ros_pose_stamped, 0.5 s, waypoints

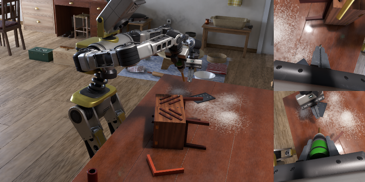R 400 126 326, 0 58 -81, 100 0 0, 37. L 399 295 183, 9 -40 -91, -97 -26 2, 2. Base. Camera 987 -1352 885, -45 79 -41, 86 50 2
right_pose: {position: {x: 0.3997, y: 0.1263, z: 0.3256}, orientation: {x: -0.673, y: -0.674, z: -0.215, w: 0.217}}
right_gripper: {position: 0.0366}
left_pose: {position: {x: 0.3987, y: 0.2951, z: 0.1829}, orientation: {x: 0.777, y: -0.594, z: 0.161, w: 0.133}}
left_gripper: {position: 0.0015}
base: {forward: 0.0000, left: 0.0000, turn_left: 0.000}

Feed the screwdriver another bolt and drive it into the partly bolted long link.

right_pose: {position: {x: 0.3997, y: 0.1264, z: 0.3258}, orientation: {x: -0.673, y: -0.673, z: -0.215, w: 0.217}}
right_gripper: {position: 0.0000}
left_pose: {position: {x: 0.4017, y: 0.2428, z: 0.1894}, orientation: {x: 0.651, y: -0.642, z: 0.288, w: 0.285}}
left_gripper: {position: 0.0000}
